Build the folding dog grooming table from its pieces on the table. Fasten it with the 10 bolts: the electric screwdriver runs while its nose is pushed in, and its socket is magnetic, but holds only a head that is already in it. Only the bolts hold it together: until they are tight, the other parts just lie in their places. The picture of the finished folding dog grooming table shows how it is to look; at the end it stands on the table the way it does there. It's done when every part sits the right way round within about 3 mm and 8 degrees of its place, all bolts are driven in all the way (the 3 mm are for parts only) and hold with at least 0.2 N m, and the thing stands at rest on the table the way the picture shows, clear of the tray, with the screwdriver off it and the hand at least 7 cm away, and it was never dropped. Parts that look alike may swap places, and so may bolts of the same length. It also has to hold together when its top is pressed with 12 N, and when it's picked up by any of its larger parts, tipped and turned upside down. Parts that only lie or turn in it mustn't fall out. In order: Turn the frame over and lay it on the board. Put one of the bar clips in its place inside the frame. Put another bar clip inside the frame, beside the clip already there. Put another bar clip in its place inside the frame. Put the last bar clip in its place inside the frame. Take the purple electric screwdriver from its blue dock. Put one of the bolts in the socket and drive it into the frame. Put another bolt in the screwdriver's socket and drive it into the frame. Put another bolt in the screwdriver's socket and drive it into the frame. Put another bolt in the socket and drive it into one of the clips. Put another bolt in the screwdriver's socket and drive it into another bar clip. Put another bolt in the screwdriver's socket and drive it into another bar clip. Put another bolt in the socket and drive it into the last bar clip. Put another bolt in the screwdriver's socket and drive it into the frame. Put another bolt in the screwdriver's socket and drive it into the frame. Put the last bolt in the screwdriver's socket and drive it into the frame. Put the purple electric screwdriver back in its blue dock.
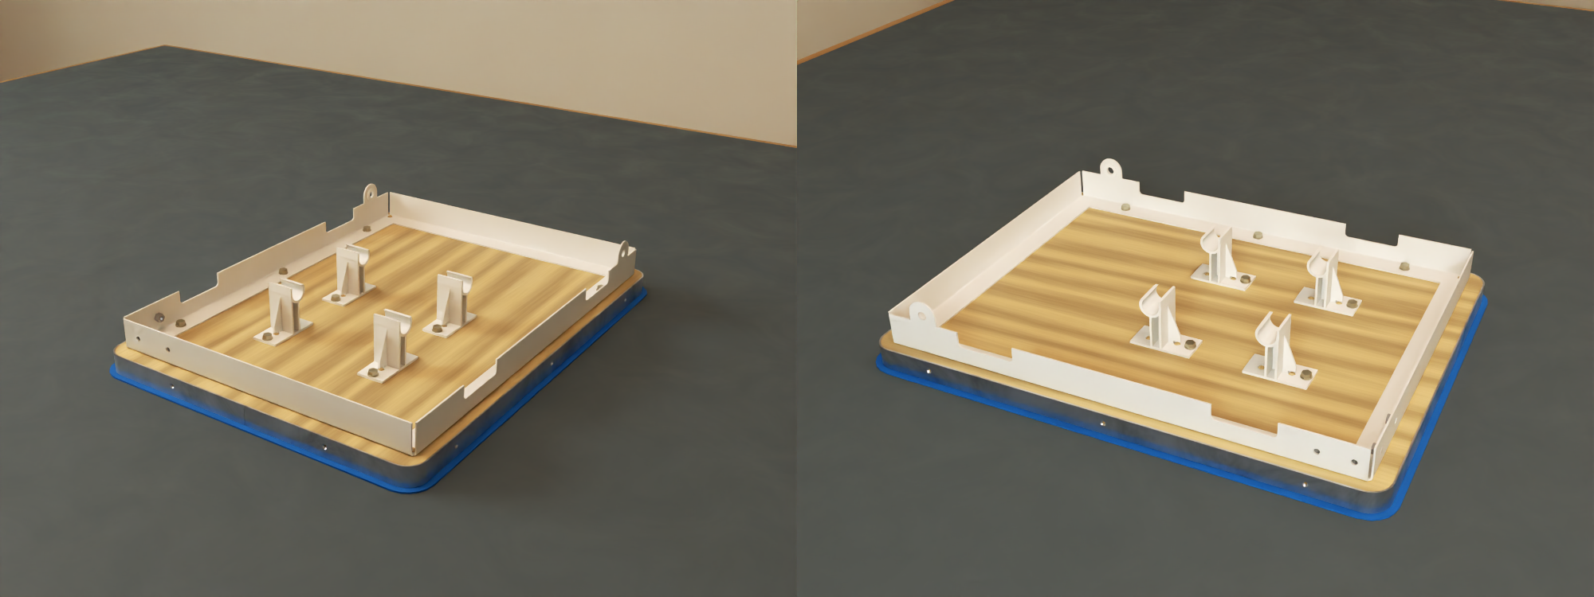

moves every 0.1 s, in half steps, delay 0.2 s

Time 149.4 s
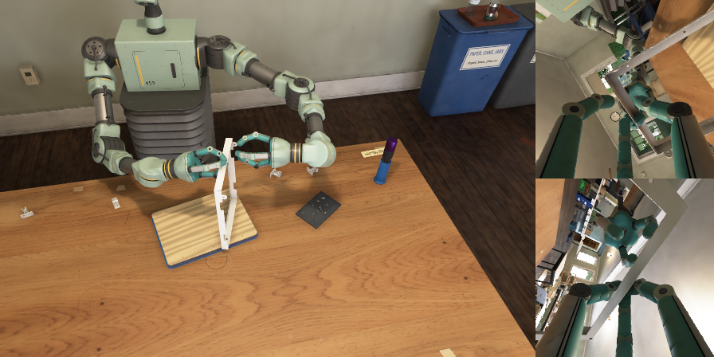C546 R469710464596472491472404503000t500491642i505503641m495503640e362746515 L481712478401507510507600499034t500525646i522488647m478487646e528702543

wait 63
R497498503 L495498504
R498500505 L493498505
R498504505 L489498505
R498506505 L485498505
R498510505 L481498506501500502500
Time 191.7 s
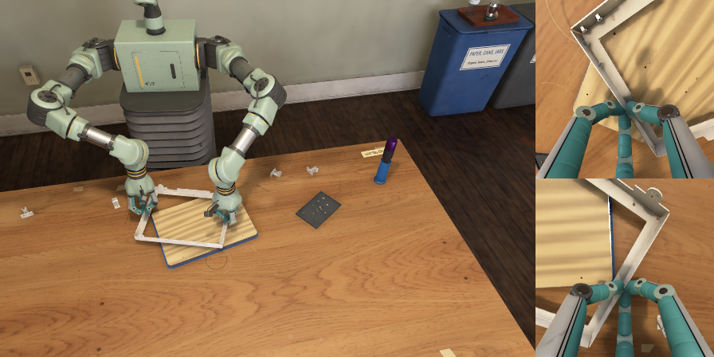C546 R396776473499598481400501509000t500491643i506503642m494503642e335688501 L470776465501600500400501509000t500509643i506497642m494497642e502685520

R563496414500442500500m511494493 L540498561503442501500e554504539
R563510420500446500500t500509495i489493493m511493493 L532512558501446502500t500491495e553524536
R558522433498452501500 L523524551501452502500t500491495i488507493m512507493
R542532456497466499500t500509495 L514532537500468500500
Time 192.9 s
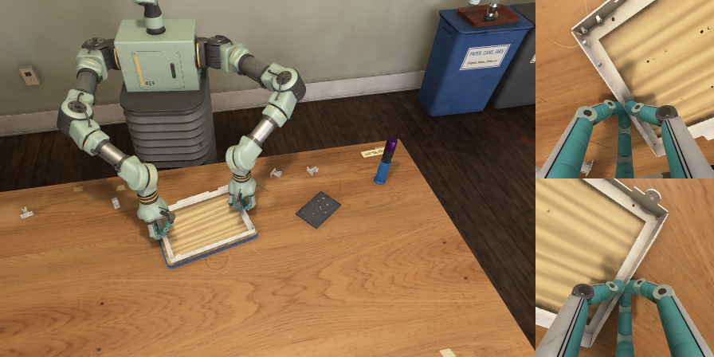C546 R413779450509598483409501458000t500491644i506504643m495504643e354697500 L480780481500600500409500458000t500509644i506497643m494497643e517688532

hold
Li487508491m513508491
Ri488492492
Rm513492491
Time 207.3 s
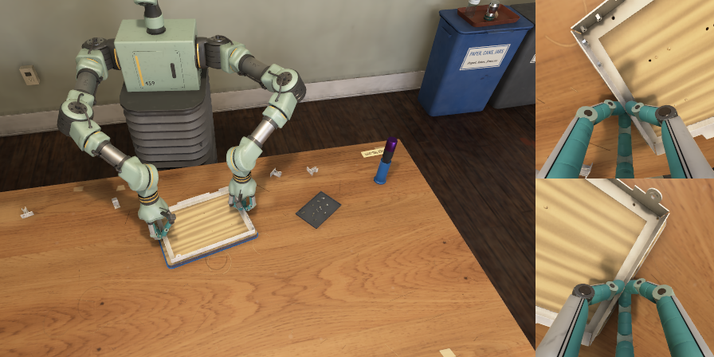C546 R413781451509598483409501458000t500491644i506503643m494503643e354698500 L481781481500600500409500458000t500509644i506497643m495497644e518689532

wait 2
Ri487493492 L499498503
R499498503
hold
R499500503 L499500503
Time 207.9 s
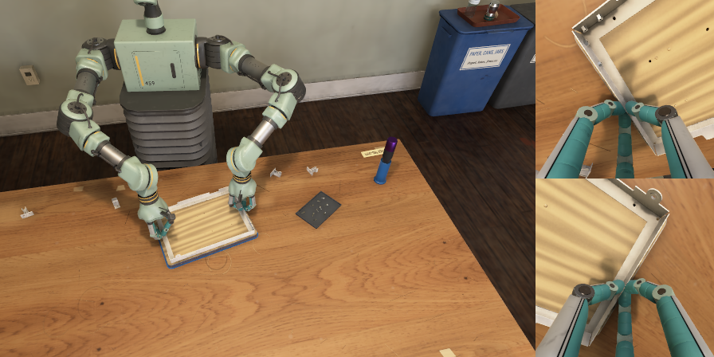C546 R413781451509598483409501458000t500491644i506503643m494503643e354698500 L481781481500600500409500458000t500509644i506497643m495497644e517689532

R498502501 L499502503
R498504501
L499502503
hold
hold
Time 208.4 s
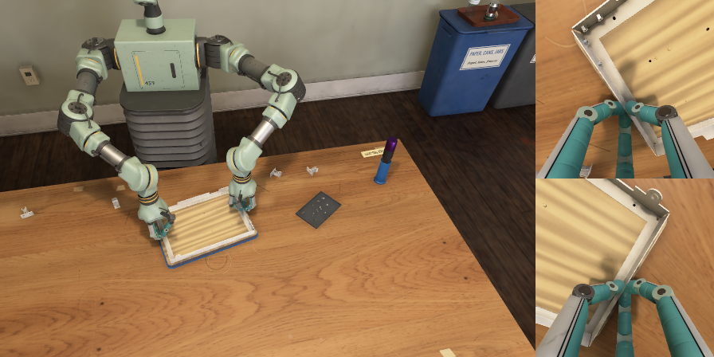C546 R413781451509598483409501458000t500491644i505503643m494503643e354698500 L481781481500600500409500458000t500509644i506497643m495497644e517689532

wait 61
R499500503 L499498503
R499496503 L497496503
hold
R497496503 L496496502
R495496504 L495496502
R495498504 L495498504
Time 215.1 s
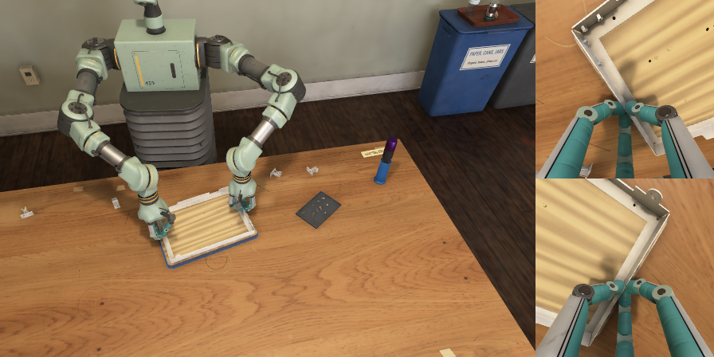C546 R413781451509598483409501458000t500492644i505503643m494503643e354698500 L481781481500600500409500458000t500509644i506497643m495497644e517689532

hold
R496500502 L495498504
hold
hold
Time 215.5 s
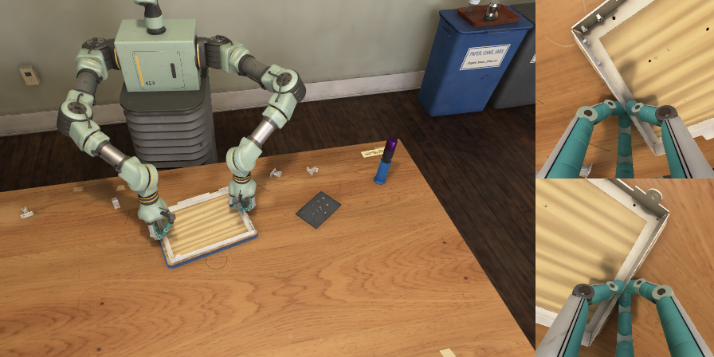C546 R413781451509598483409501458000t500491644i506503643m494503643e353698500 L480781481500600500409500458000t500509644i506497643m495497644e517689532

R497498503 L497500503
R496498506 L498500501
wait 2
R497500503
R496500502 L497500503
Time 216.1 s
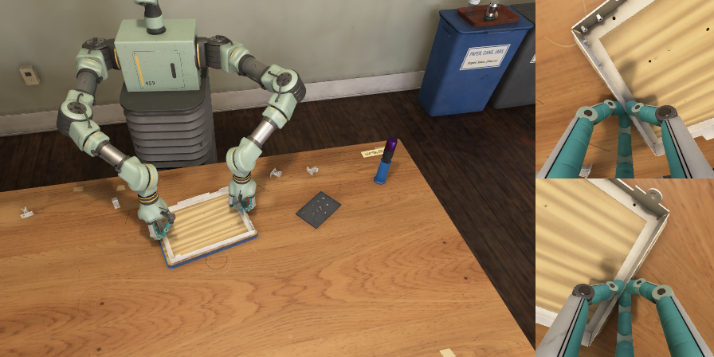C546 R413781451509598483409501458000t500491644i506503644m495503643e353698500 L480781481500600500409500458000t500509644i506497643m495497644e517689531

hold
L497502503
R495502502 L496504502
R495504502
L497504503
L497504503
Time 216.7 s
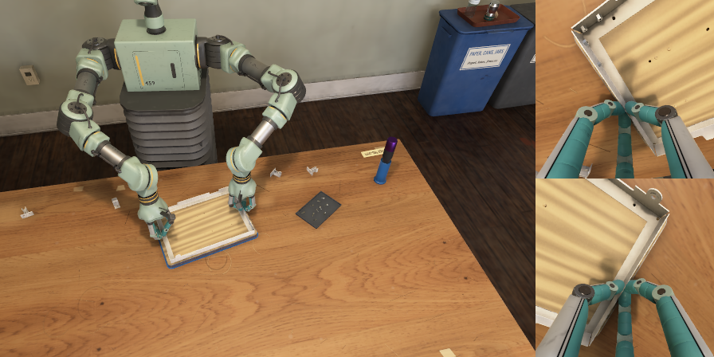C546 R413781451509598483409501458000t500491644i506503643m495503643e353698500 L480782481500600500409500458000t500509644i506497643m495497644e517689531

hold
hold
R495504502501500502500
hold
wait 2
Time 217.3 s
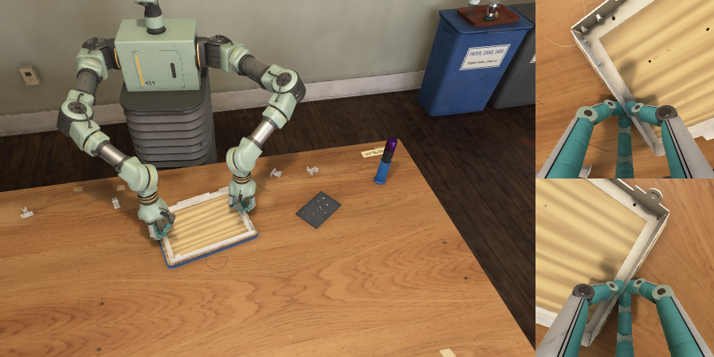C546 R413781451509598483409501458000t500491644i506503643m495503643e354698500 L480782481500600500409500458000t500509644i506497643m495497644e517689531

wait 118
R496502502t500510494i488493492m512493492 Lt500490495i488507492m512507492
R496500502t500509495i490494493m510494493 L497500503t500491495i489506493m511506493
R497498503t500506497i493496496m507496496 L497498503t500494497i493504496m507504496
R497494503t500502499i498499499m502499499 L499496503t500498499i498501499m502502499
R497492503t500499500i501501500m499501500 L499494503t500501500i501500500m499500500
R499492503t500498500i502501500m498501500 L499492503t500502500i502500500m498499500
R499490503t500501499i500500499m500500499 L496488502t500500499i500501499m500501499
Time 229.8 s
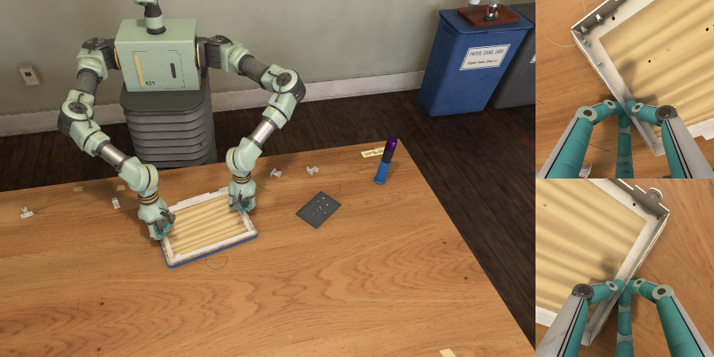C546 R413781451508598483409500458000t500490645i506503644m494503644e354698500 L480781481500600500409500458000t500509645i506496644m494496644e517689531

R499486503t500500499i501500500m500500499 L498476501t500501499i500500499m499500499
R499478503t500496500i504502500m496502500 L498460501t500507500i507496500m493496500
R497458503t500485501i513508502m487508502 L499440503t500515502i515492502m484492502
R492438506501504497500i513508502m486508502 L497430503t500512502
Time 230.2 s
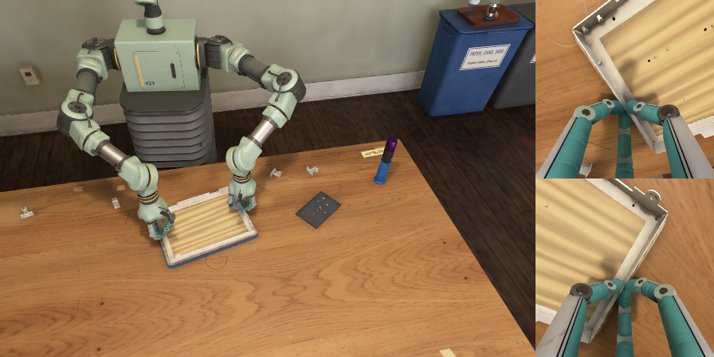C546 R413780451508598483409500458003t500489645i508504644m493504644e354697500 L480780481500600501409500458003t500511644i508495644m493495644e517688532

R471428508503522497500t500491501i510506502m490506502 L497436503t500507501m491495502
R445434513506544493500 L497452503i503498501
R417456519509568490500m498501501 L497474503
R398478521510582489500 Lt500501501
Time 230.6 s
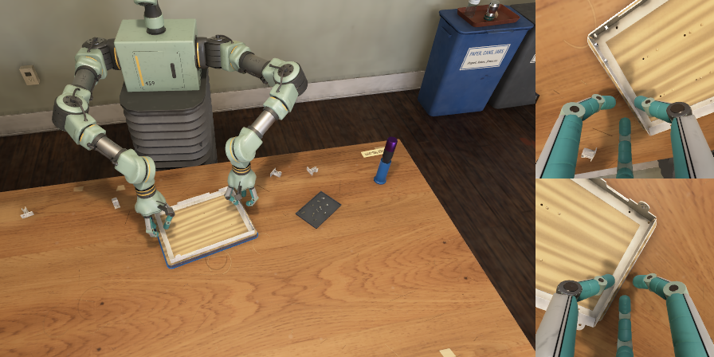C546 R412772452508598483408501461032t500475646i520512646m480512645e351691500 L480770481500600500409500458033t500525646i521488646m478488646e519682534

R387494521512590488500
R387496521512592488500 L498496501
R388494523512594488500
R389492527510594489500
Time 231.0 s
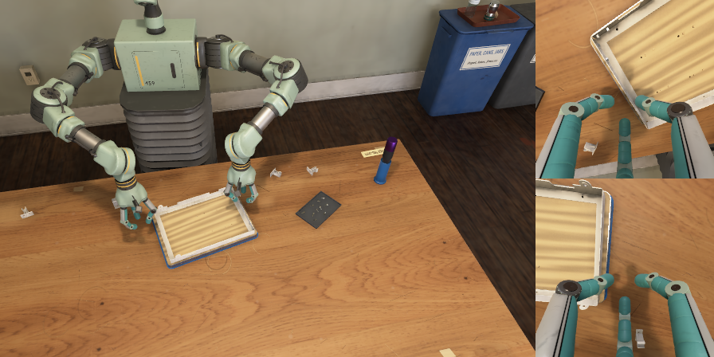C546 R396766454507599485400508505035t500474646i522513646m478513646e336686501 L480767481500600500409500458035t500526647i522487646m478487646e519681534

R387494530511594491500
R387496530511594491500
R388498528511594491500t500504499i495497498m505497498
R389498525510594493500t500509497i489494496m511493495
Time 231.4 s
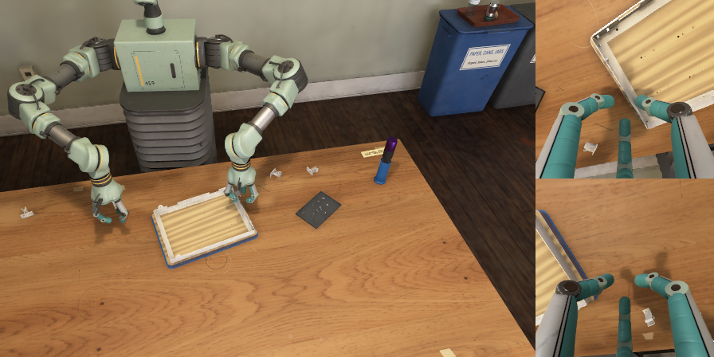C546 R376766458507599488419513558035t500474646i522513646m478513646e318686505 L480767481500600500409500458035t500526647i522487646m478487646e519681534

R389496525510594493500t500513495i484491492m517490492
R389496525508594494500t500497501i505503502m496503502
R387494526508594494500m490506505
R386496524509594496500i511506505
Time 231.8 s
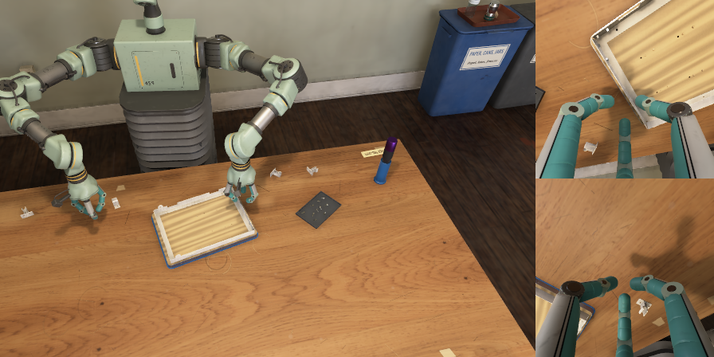C546 R357766462505599491464511593014t500483643i512507642m488507642e302687512 L480767481500600500409500458035t500526647i522487646m478487646e519681534

R386496524509594496500i504502502
R388496523507594497500
R388496523507594497500t500500501
R389498525508594499500i499499499m502499499
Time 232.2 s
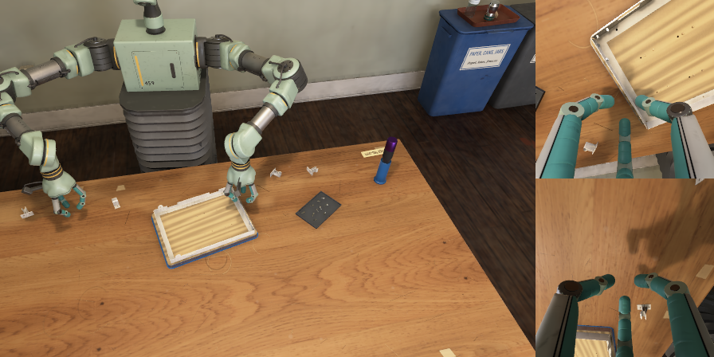C546 R337765466504600493520506598033t500475646i521512646m479512647e289688521 L480767481500600500409500458035t500526647i522487646m478487646e519681534

R391498526508594499500t500504499i494497498m506496498
R392498528506594499500t500501500i499500500m501500500e462504543
R392498523506594499500i501501501m498501501
R392500523505594502500
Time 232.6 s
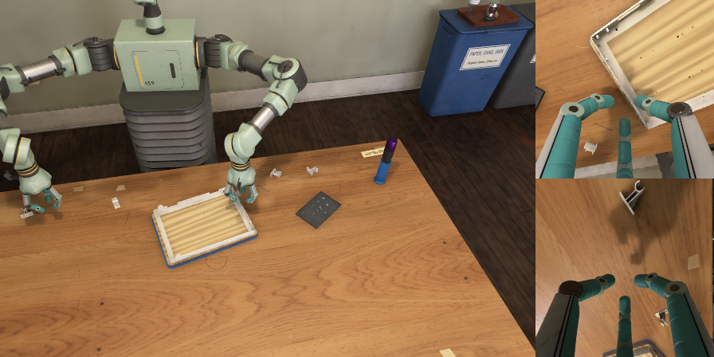C546 R317765470503600496570501571030t500476647i520511646m481511646e279690531 L480767481500600500409500458035t500526647i522487646m478487646e519681534

R398510521505590502500t500499500
R409522521505580502500
R439536516503554501500
R469544509501528502500
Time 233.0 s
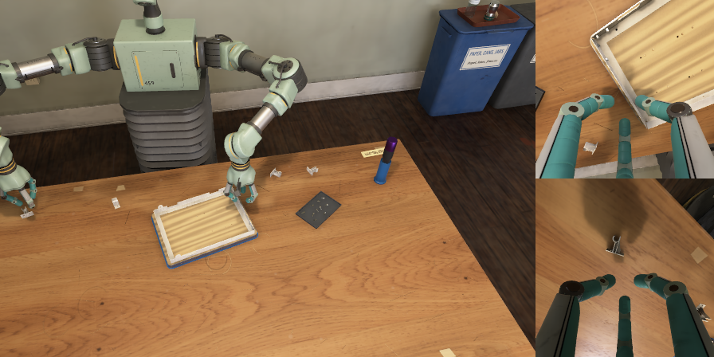C546 R298766473501600498597500523032t500476647i520512647m479512647e273691539 L480767481500600500409500458035t500526647i522487646m478487646e519681534

R492540506
R499528503
R503512503500500500500
hold
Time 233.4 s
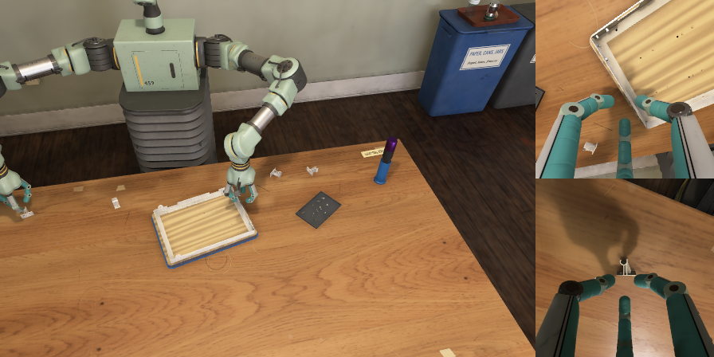C546 R290773475500600500600500498032t500476647i520512647m479512647e271695541 L480767481500600500409500458035t500526647i522487646m478487646e519681534

hold
R501498502
hold
hold
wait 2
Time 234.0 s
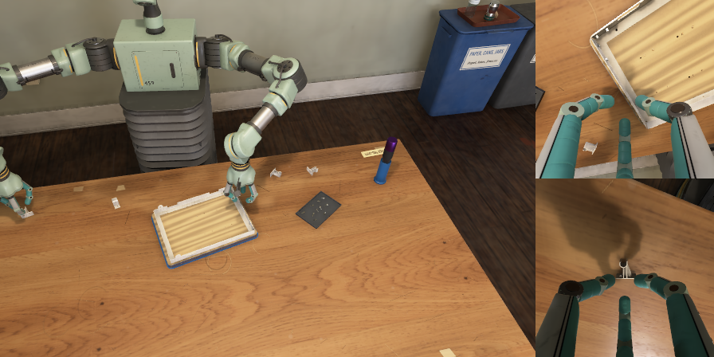C546 R290775475500600500600500498032t500476647i520512647m479512647e271696540 L480767481500600500409500458035t500526647i522487646m478487646e519681534

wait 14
R503508503
R505524502
R507542501500502500500
R504550500
R503546501
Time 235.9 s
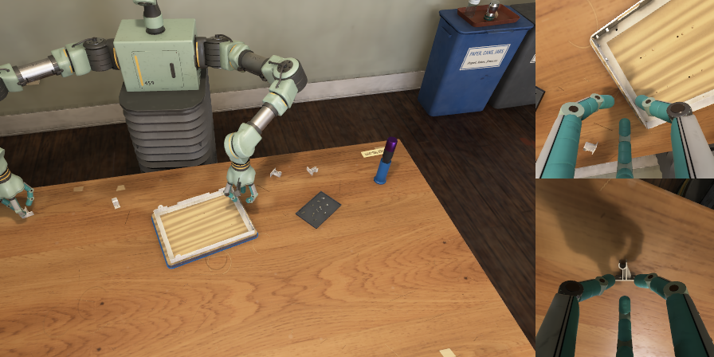C546 R291778475500600500600500498032t500476647i520512647m479512647e271697540 L480767481500600500409500458035t500526647i522487646m478487646e519681534

R502532499
R502514499
R501504502
hold
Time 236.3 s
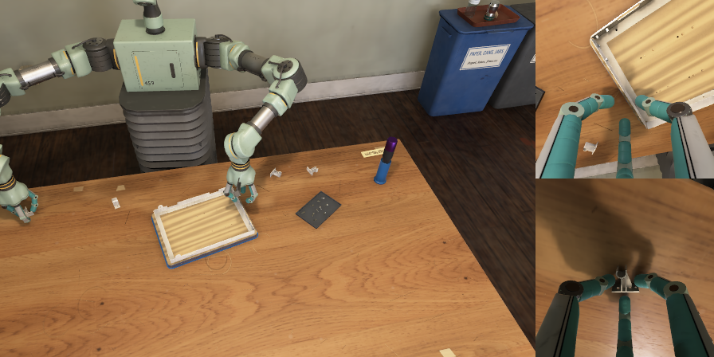C546 R291786475500600500600500497032t500476647i520512647m479512647e272701538 L480767481500600500409500458035t500526647i522487646m478487646e519681534

Rt500502500i498499500m502499500
Ri498498499m503499499
Rt500505498i493496497m507496497
Rt500506497i491495496m509495496
Rt500506498
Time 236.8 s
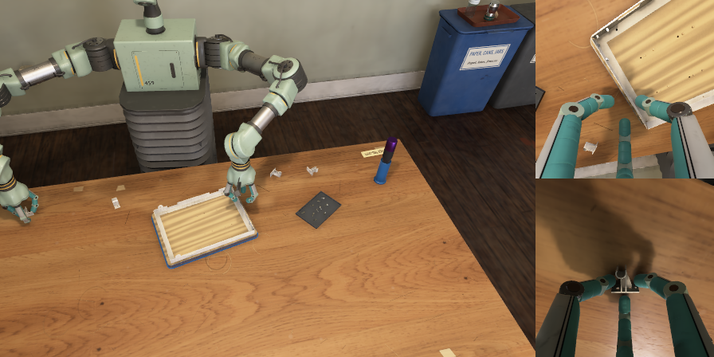C546 R291786475500600500600500497030t500477646i520512647m480511647e273701538 L480767481500600500409500458035t500526647i522487646m478487646e519681534

Ri496498499
Rm502499500
Rt500502500i498498500
Rm502499500
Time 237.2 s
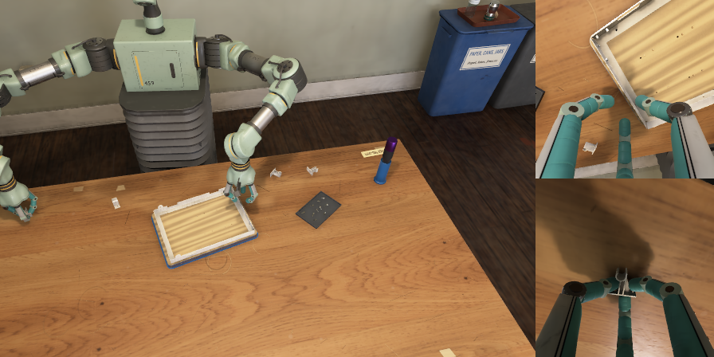C546 R291786475500600500600500497014t500483644i512508643m488507643e273701538 L480767481500600500409500458035t500526647i522487646m478487646e518681534

Rt500503499i497498499
Ri497497499m502499500
Rt500503499
hold
Rt500504499i497497498m502499499
hold
Ri496496498
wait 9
R503496501
R501490502 L501494502
R501478502i496495498 L501488502
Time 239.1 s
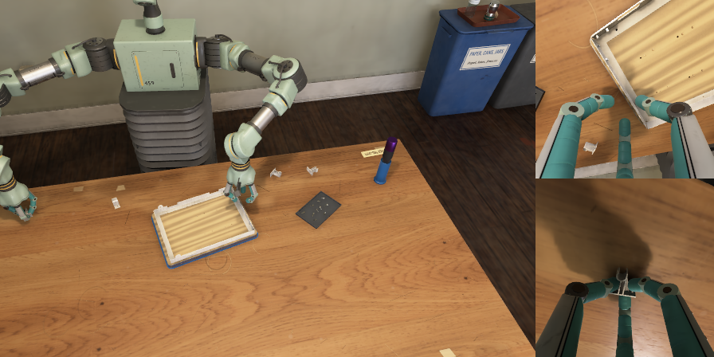C546 R291786475500600500600500497012t500484645i511507644m490506644e273701538 L480767481500600500409500458035t500526647i522487646m478487646e519681534

R501458502 L501480502
R503438503500498500500 L501474502
R517420504498486496500t500504498 L502466504
R532412503495468489500e495462509 L500458504
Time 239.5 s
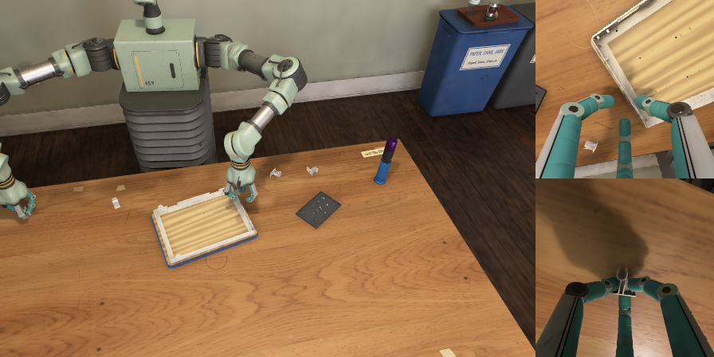C546 R291782475500600500600500497011t500484645i511507645m490506644e272700539 L480765481500600500409500458035t500526647i522487646m478487646e519680534

R556422504491444480500 L497446503
R572442505486426473500 L492438501500502500500
R584464507481414471500m502499500 L487434501500504500500
R588476505474412470500 L481436502500506500500
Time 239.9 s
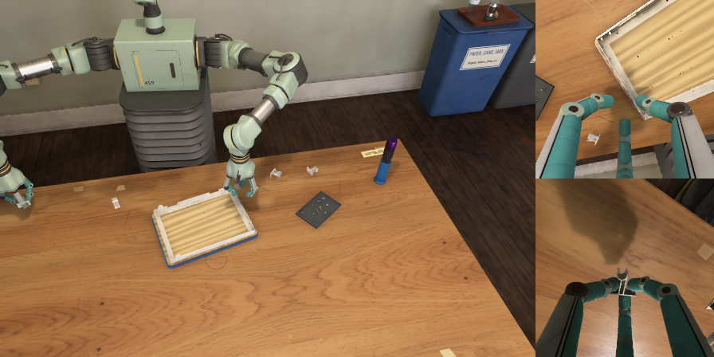C546 R297769475508600497598493519011t500484645i511507645m490506644e270694542 L480757481500600500409500458035t500526647i522487646m478487646e519676536

R589484504469412470500 L466444502500510500500
R589488504464412472500t500505499i496495497m503498499 L449454503500514500500
R589488504460414474500 L435464502500516500500
R588488507456416475500i496497497 L431470502500518500500t500499499
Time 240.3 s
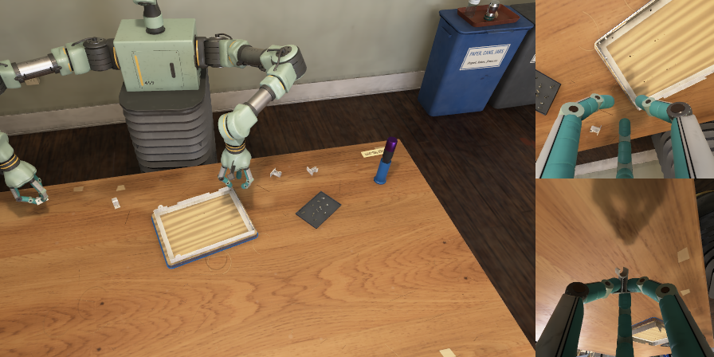C546 R313765475528596492572484567009t500485644i510505644m490506644e269695544 L475747481500600500408500462035t500526647i522487646m478487646e517671536

R590486506450418476500t500504498i495497497m503498498 L429474503500518500500
R590484506446420476500 L427478504500518500500t500499500
R590482506442424477500e501520497 L427482504500518500500
R590482506438426479500t500504499m502498499 L426486502500520500500
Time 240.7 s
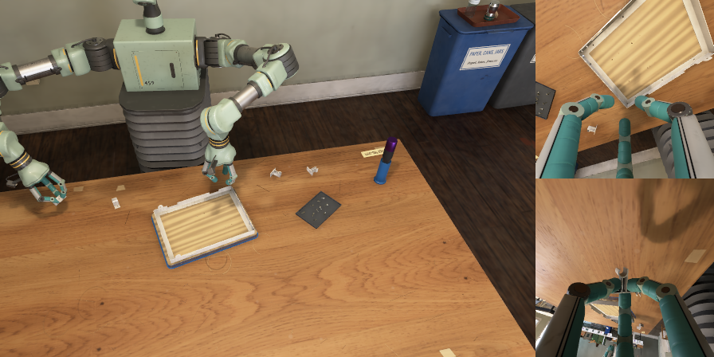C546 R329763476548587487528499596008t500486645i510505644m491506644e268698545 L463742481501600500404501472035t500525646i522487646m478487646e511667532

R590484506435430481500i494496497 L426488500500520500500t500496498i495503498m505503498
R590484506431432482500 L428486499500520500500t500499500i499500500m501500500
R590484506428436481500 L426486502500520500500t500501501
R590486506425438483500 L428488501500520500500t500502501
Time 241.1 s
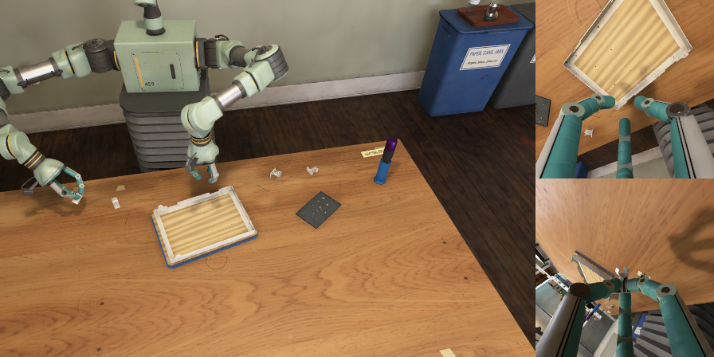C546 R345760477565574482487534593008t500487645i510506644m491506644e268702545 L450740481501600500401501483030t500523646i520489646m480488646e502665527

R589486504420442483500 L428488501500518500500i500500501m500500501
R591488504417446484500 L428488499498518501500e440490474
R593488503415452485500 L428488499498518501500
R597488501413456486500 L428488501499520503500t500499499i499501499m501501499
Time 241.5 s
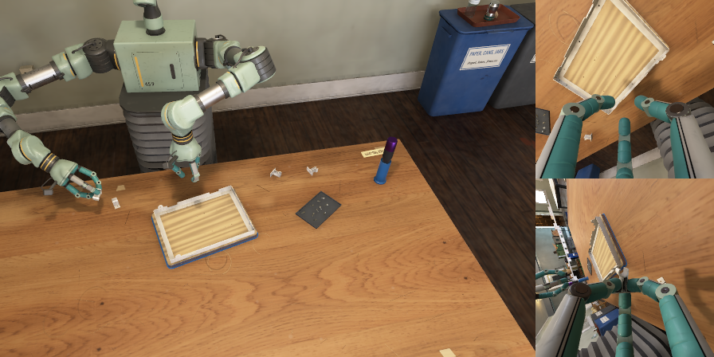C546 R361758477580557480463572559008t500487645i510506644m491506644e270709543 L437738480501600500400501495033t500525647i521488647m479488647e493664522

R597490503411462487500 L429488503501520502500t500499500i500501500m500501500
R596488504409464487500t500504498m502498499 L432488504500520500500
R594486505407470488500 L434486503500518500500
R591486504405474487500 L436488504500516500500t500499500i498500500m502501500
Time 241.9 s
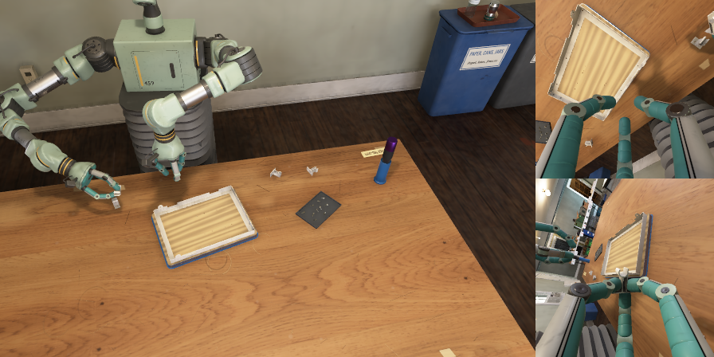C546 R378756477590538477462592505008t500487645i510506644m491506644e275720540 L425736480501600500400501507031t500524646i520489647m480488646e483662519

R592486505403480488500 L443488503500514500500i499500500m501500500
R589488504406484489500i494496496 L451490504498514501500
R580488504413490490500 L462492503498512501500
R570490504426494491500 L470492502
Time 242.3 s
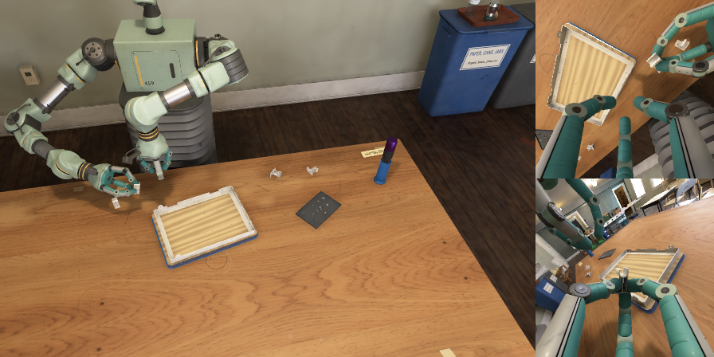C546 R394753478596517476473582449008t500487645i510506644m491506644e283737539 L413735480501600500401501516029t500523647i520489647m480489647e473661516

R550492504445498494500 L477494502500506500500
R533492505463500496500 L481494502
R517494504m502499499 L490496502500504500500
R508496503493500499500
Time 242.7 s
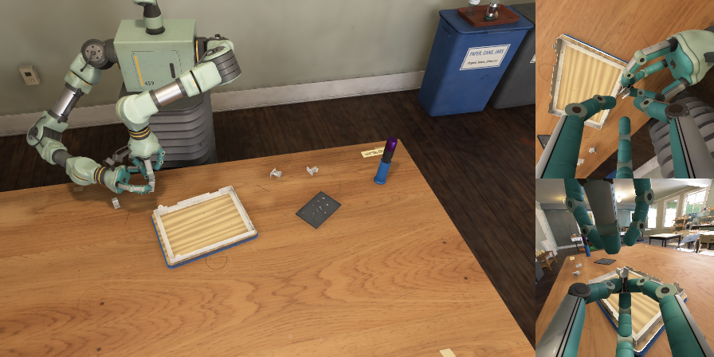C546 R405751479597502476479555419008t500487645i510506644m491506644e295753540 L408734480501600500402501522029t500523647i520489647m480489647e467661515

Ri493496496
hold
hold
hold
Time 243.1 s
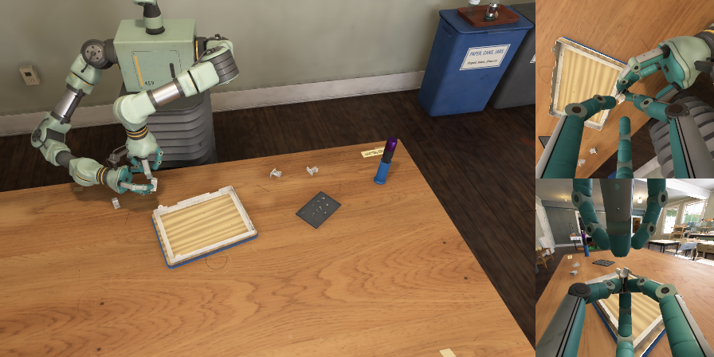C546 R406751479597499476479551416008t500487645i510506644m491506644e298756541 L407734480501600500403501523029t500523647i520489647m480489647e466661515

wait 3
R501498502498500501500m502499500
hold
hold
R503496503
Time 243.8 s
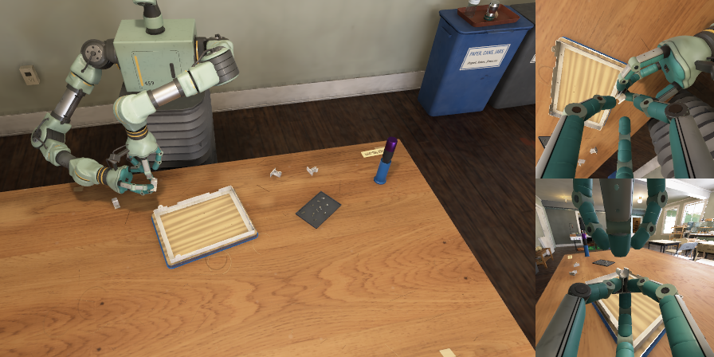C546 R406751479597499476479550416008t500487645i510506644m490506645e298756541 L407734480501600500403501523029t500523647i520489647m480489647e466661515

hold
hold
hold
hold
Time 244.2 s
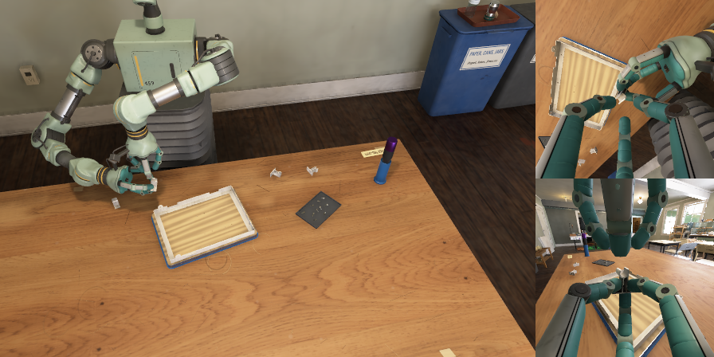C546 R406751479597499476479550416008t500487645i510506644m491506645e298756541 L407734480501600500403501523029t500523647i520489647m480489647e466661515

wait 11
Ri493496496m502499499
hold
hold
hold
hold
hold
hold
L502498504501498502500
L502500504502496504500
L505506502505490507500
L509512500507484512500
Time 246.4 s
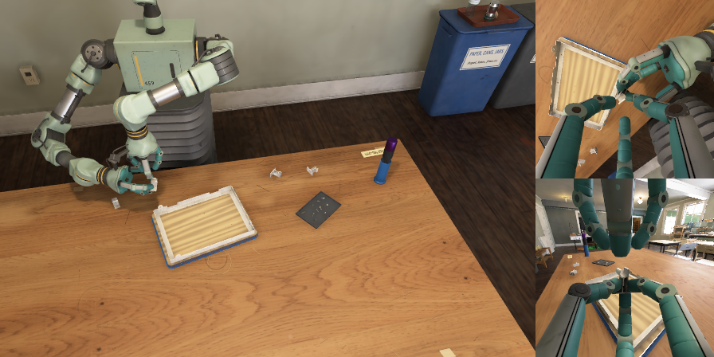C546 R406751479597499476479550416008t500487645i510506644m491506645e298756541 L407734480501600500403501523029t500523647i520489647m480489647e466661515

L512518497511476515500
L514522496515472520500
L514526496520468520500
L514530498520468520500
